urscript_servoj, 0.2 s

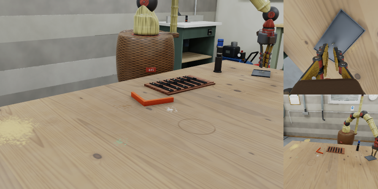R joints -64 43 23 69 3 45 57, 331 637 51, -3 3 -100, 7 -100 -3, 15. Torso joints 207. Base. Camera 1772 -333 389, -93 17 -32, 17 98 2
servoj([-1.1098, 0.7459, 0.4049, 1.2014, 0.0590, 0.7769, 0.9924])
rq_move(226)
set_torso([0.207])
set_base([0.000, 0.000, 0.0000])

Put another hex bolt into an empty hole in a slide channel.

servoj([-1.1199, 0.7609, 0.4064, 1.1911, 0.0695, 0.7630, 1.0216])
set_base([0.000, 0.000, 0.0002])
